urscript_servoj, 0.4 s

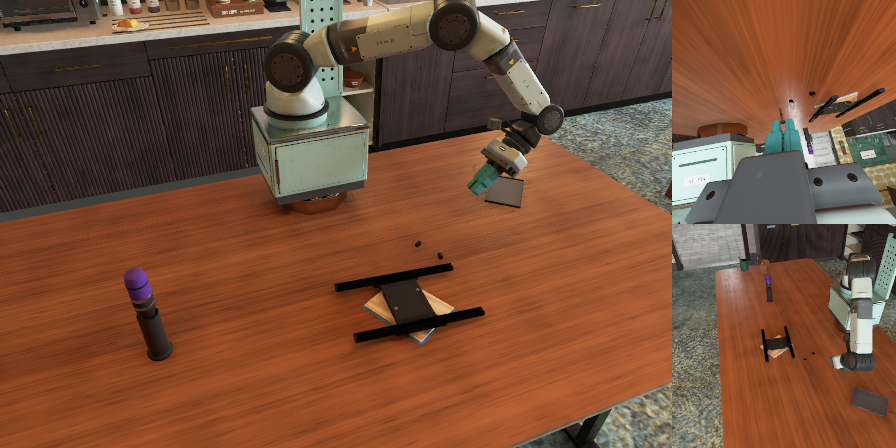R joints -58 67 10 73 -30 86 -12, 278 333 874, 6 -73 -68, 100 5 3, 6. Camera 1099 -329 1505, -76 28 -59, 35 94 -1
servoj([-1.0072, 1.1763, 0.1690, 1.2703, -0.5238, 1.5027, -0.2143])
rq_move(239)

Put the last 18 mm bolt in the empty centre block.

servoj([-1.0542, 1.1965, 0.0891, 1.4179, -0.7162, 1.4768, -0.2828])
rq_move(255)
